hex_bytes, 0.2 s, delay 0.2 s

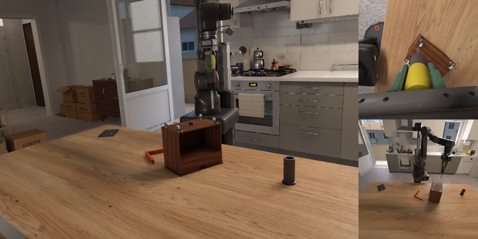R 124 95 1266, 0 100 0, -30 0 -96, 38. Base. Camera 503, -2 23 97, 100 7 0

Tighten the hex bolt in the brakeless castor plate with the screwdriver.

6C177C8788008058D3BFA800800800
